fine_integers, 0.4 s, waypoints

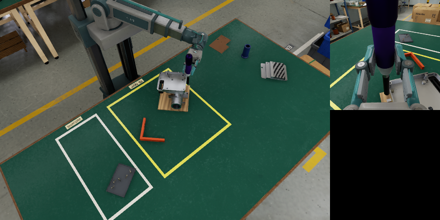R 669 89 252, 52 -85 -2, -85 -52 0, 28. Base. Camera 1283 -489 1185, -45 31 -84, 62 78 -5
66885,8906,25242,16167,-9019,15885,2830,0,0,0

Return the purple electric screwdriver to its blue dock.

66198,26381,24591,17263,-7840,17021,0,0,16,0
